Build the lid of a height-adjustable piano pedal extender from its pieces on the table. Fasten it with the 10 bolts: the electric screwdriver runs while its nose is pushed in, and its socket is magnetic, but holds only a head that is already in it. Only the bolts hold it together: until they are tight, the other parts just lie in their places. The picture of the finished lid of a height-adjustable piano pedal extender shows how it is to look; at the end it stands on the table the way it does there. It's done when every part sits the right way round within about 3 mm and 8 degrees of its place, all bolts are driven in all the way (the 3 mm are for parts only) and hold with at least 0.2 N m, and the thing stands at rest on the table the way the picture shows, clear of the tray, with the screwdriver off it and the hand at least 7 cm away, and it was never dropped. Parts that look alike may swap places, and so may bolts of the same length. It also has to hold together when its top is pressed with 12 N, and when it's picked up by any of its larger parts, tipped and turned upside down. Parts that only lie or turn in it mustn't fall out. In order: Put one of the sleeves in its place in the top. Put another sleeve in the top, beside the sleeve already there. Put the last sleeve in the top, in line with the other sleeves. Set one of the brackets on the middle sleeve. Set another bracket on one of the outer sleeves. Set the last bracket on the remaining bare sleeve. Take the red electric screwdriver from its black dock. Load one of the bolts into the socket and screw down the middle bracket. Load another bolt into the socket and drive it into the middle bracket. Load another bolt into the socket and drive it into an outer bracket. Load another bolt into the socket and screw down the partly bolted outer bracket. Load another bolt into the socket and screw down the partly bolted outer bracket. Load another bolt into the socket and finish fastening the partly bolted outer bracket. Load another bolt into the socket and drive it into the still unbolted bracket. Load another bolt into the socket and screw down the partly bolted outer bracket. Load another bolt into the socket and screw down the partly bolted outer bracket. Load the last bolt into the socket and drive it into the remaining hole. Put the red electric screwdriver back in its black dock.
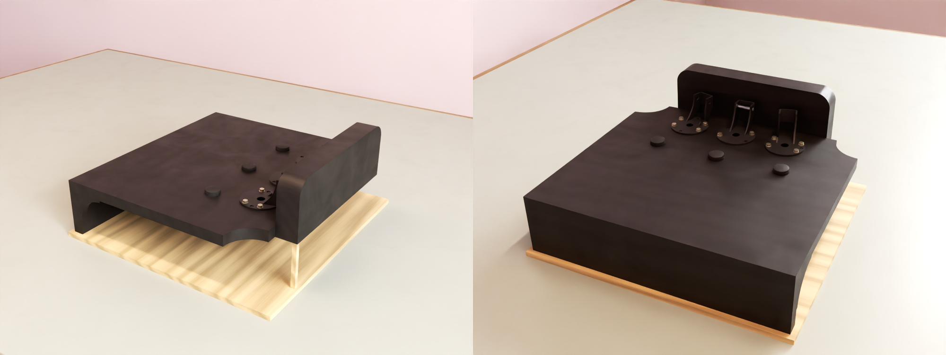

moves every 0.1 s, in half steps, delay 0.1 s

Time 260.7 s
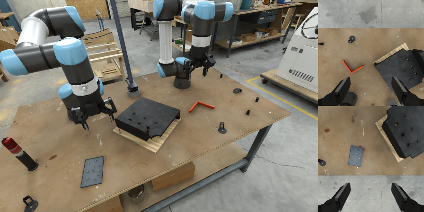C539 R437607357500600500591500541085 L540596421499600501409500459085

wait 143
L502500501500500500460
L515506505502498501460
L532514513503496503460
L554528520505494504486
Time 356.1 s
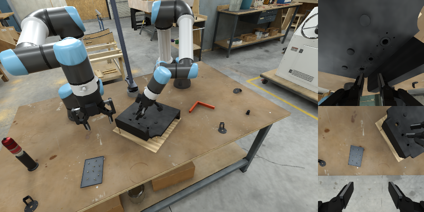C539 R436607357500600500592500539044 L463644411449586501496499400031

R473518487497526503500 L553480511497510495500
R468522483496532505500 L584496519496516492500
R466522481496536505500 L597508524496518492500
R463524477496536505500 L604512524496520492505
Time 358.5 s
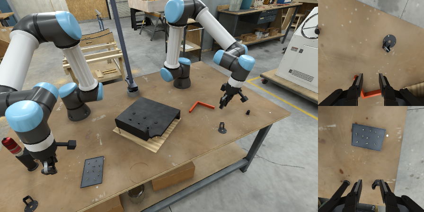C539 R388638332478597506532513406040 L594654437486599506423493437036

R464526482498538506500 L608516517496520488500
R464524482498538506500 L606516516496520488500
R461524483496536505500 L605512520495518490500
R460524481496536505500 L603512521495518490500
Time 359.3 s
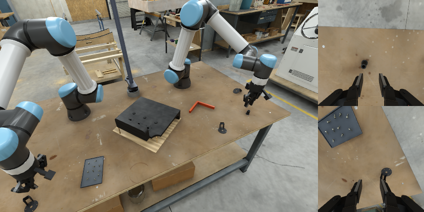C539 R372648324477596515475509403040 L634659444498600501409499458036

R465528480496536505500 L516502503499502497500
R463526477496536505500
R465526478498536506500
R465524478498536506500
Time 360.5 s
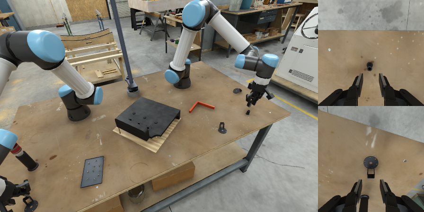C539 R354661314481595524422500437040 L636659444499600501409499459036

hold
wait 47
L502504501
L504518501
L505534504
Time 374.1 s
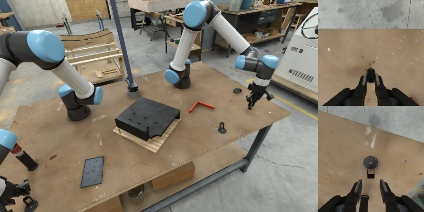C539 R354661314480595524423500437040 L637661445499600501409500459016

R525490506505484504500
R544488508506474506500
R554484509508468509500
R559480513510466509500
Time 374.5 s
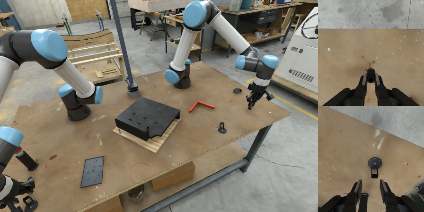C539 R361659316473593524433500426040 L637661445499600501409500459016

R560478516510464509500
R560478517510464509500
R554480520510466509500
R554480522510464509500
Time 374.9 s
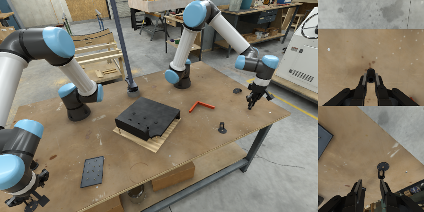C539 R373654319461590521455502411040 L637661445499600501409500459016

R554480522509464511500
R553480519507464511500
R554482520508464509500
R554484522507466511500
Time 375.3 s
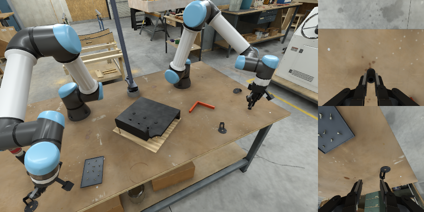C539 R385649324449585514480505402040 L637661445499600501409500459016

R553486524509466511500
R556484523509464511500
R556482523507464511500
R553478526505464510500
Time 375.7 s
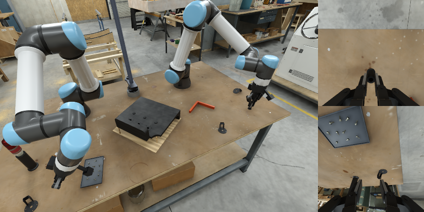C539 R397646328440580504507510401040 L637661445499600501409500459016

R549476531504466512500
R548478533506466513500
R547482530506464513500 L497496495
R547482530504464512500 L490490484501502504500
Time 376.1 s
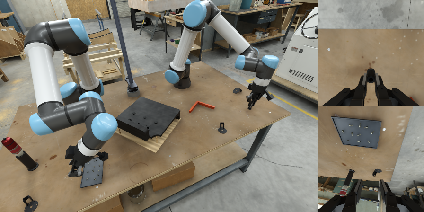C539 R408641335434574491531516406040 L637661445499600501409500459016

R546484532504464512500 L480484466503502509500
R546482532504466512500 L464478448505502516500
R544480533504466512500 L453472432506502521500
R543478535504464512500 L448468422506502525500
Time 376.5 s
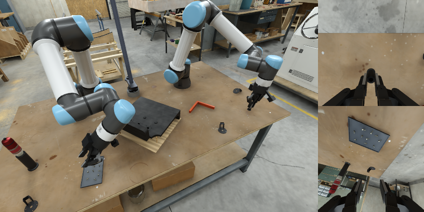C539 R418637342432569475553523419040 L631657436491599504409493460016

R543480537504464512500 L445468417506504527500
R543480537504466512500 L439468417506504527500
R542480539503464511500 L433464417506504527500
R539482540502464513500 L432460419508504528500
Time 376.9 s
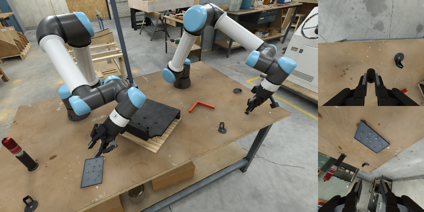C539 R428633350435564459571531437040 L618650419473596510410479462016

R537484540502466513500 L432460425507502530500
R539486542502466513500 L426464431506502532500
R539484542502464513500 L422466436508504534500
R539482542502464513500 L421464440508504534500
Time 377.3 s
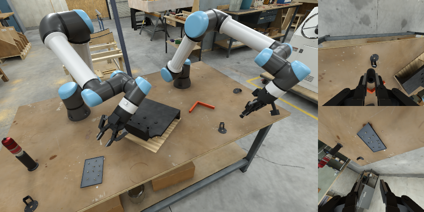C539 R436629359442559443581540458040 L602641403455588516415463462016

R537480540502464513500 L417462445510504535500
R536482539500464513500 L411464452510504535500
R533482540501464511500 L406470459509504537500
R531482542500464513500 L404468464509504537500
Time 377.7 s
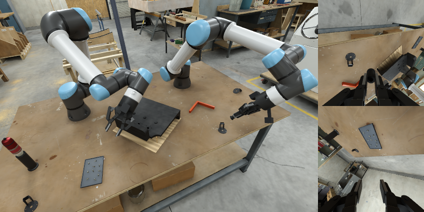C539 R445625368454554430586548481040 L584633392436574523425447462016

R529480541500466513500 L402468472509504537500
R529480545500464513500 L399464480511504537500
R531482548498464512500 L399466488510504539500
R529484545498464512500 L396470495510504539500
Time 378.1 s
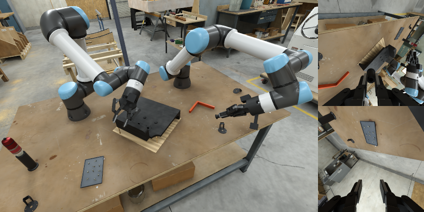C539 R451620378470551419582556505040 L562625387421553530439432460016

R528484543498466514500 L396472504509504537500
R529482545498464514500 L398468511510504535500
R529482547498464512500 L400466517510504535500
R528482549498466512500 L401472526510504533500
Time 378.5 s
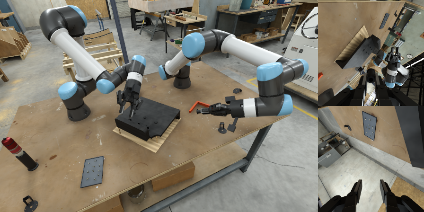C539 R458616388488548413572564525040 L540619388411530536456422456016

R525484550496466511500 L403478533508502532500
R524484550496464513500 L403480540508502532500
R522482547496464513500 L408482541509504530500
R522480549496464511500 L411486547508504528500
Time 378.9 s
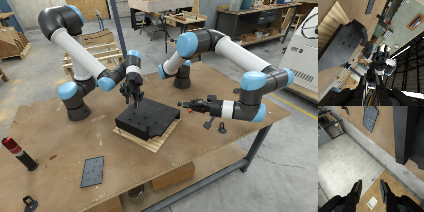C539 R463613399507545411557572541040 L519614395408506539474417452016

R517480550496464511500 L414488552508504528500
R517480552496464511500 L415486554506504525500
R515480551496464511500 L421484554507504523500
R513480551496464511500 L429486550506504521500
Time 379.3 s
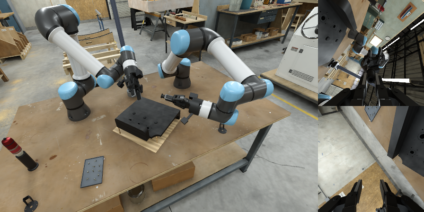C539 R467608410527544414538577551040 L500610406410486541489416447016

R513478549496464513500 L440490541504502518500
R515478549496464513500 L457496528502502513500
R513480549496466511500 L475498517502502507500
R510484545497470509500 L489500509
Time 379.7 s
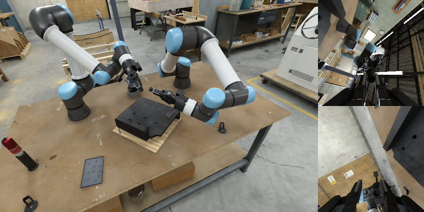C539 R470603421545545422515582556040 L488609414413475542498417445016

R509488537498476508500 L497500501499500502500
R506492527498482506500
R503496516499488504500
R500498506
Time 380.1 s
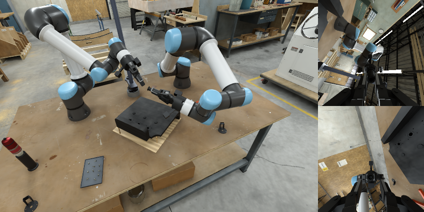C539 R472601428554546429502583555040 L488609415413474542499417445016

hold
R500500500
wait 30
R501502498
R509506486
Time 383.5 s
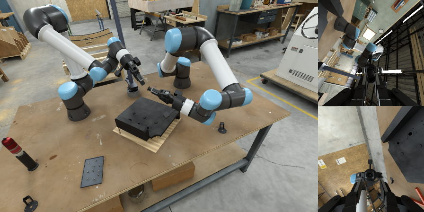C539 R472601429555546430501583555040 L488609415413474542499417445016

R517512474
R523514468
R525514468
R520512477
